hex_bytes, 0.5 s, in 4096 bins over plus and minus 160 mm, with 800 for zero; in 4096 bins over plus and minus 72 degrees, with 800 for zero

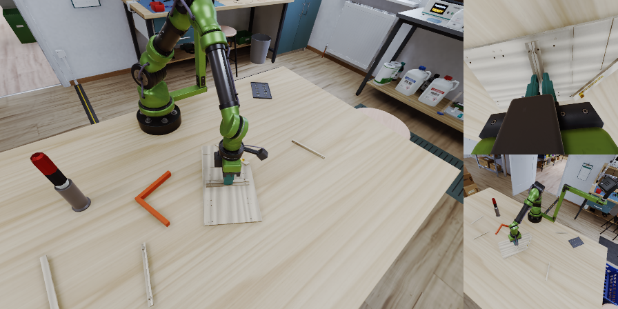R 32 553 392, 0 100 0, -11 0 99, 11. Camera 584, 6 74 67, 100 -8 0

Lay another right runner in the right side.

80280373380080080077C
